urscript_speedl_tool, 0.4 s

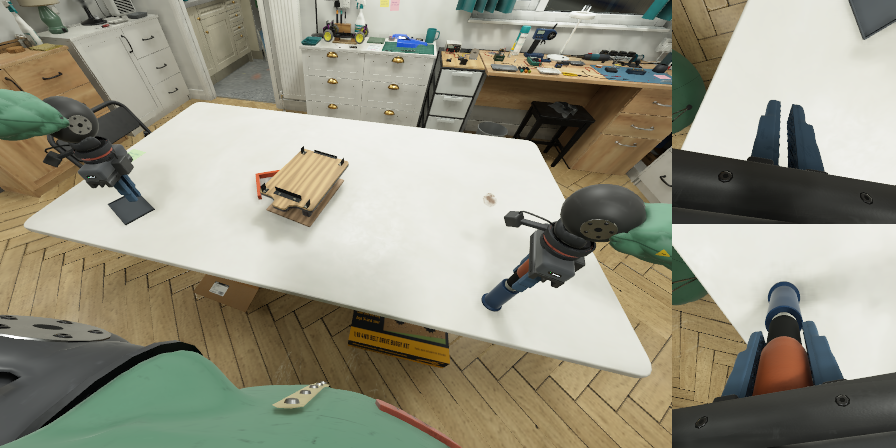R 403 480 255, 0 100 0, 49 0 87, 34. L -551 449 488, -1 100 0, -9 0 100, 9. Camera 611, 0 76 65, 100 0 0

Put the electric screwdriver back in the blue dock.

speedl(in_tool([0.002, 0.001, 0.002, -0.01, 0.00, 0.00]), a=5) # right
rq_move(131) # right
speedl(in_tool([0.000, 0.000, 0.000, 0.00, 0.00, 0.00]), a=5) # left
rq_move(233) # left
